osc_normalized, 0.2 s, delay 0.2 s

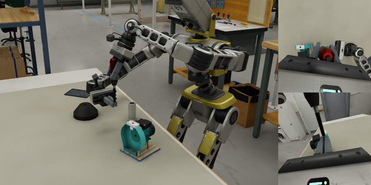R 538 -49 173, 17 99 -3, 99 -17 0, 3. L 549 -43 309, 47 -12 -88, -26 -97 -1, 30. Base. Camera 1278 920 724, -62 -68 -38, -74 67 1

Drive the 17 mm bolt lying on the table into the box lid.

[0.000, 0.000, 0.000, 0.000, 0.000, 0.000, 0.89, 0.000, 0.000, -0.003, 0.000, 0.000, 0.000, 1.00, 0.000, 0.000, 0.000]
